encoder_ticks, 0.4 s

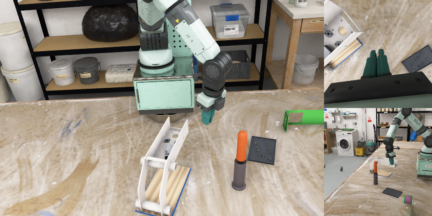R joints -2 40 37 115 -33 49 16, 341 161 946, -15 -13 -98, -70 72 1, 6. Camera 1247 88 1579, -84 -8 -54, -4 100 -8
2026,2499,2466,3358,1673,2601,2226,6

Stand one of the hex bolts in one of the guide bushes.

2301,2406,2565,3473,1635,2450,1902,0
